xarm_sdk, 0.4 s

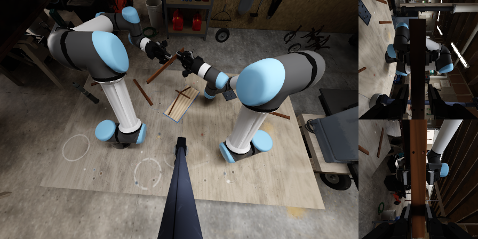R 486 38 336, 58 82 0, 0 0 100, 23. L 466 105 337, -57 -82 0, 0 1 100, 34. Camera -103 4 839, 37 3 -93, 7 -100 0
right.set_servo_cartesian([486.4, 38.4, 336.4, 89.9, 0.3, 144.9])
right.set_gripper_position(230)
left.set_servo_cartesian([465.8, 105.3, 336.6, 89.8, -0.4, -34.9])
left.set_gripper_position(342)

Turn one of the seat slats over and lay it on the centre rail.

right.set_servo_cartesian([480.8, 30.5, 336.0, 90.2, 0.2, 144.9])
right.set_gripper_position(133)
left.set_servo_cartesian([472.9, 113.9, 335.6, 89.7, -0.5, -34.9])
